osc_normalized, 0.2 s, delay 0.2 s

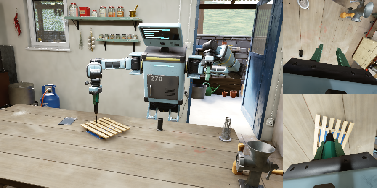R 468 -428 204, 0 0 -100, -100 7 0, 29. L 457 330 441, 42 0 -91, 91 0 42, 44. Base. Camera 1877 246 691, -94 -22 -26, -24 97 3

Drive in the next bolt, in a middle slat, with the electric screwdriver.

[0.000, 0.000, 0.000, 0.000, 0.000, 0.000, 1.00, 0.000, 0.000, 0.000, 0.000, 0.000, 0.000, 0.20, 0.000, 0.000, 0.000]
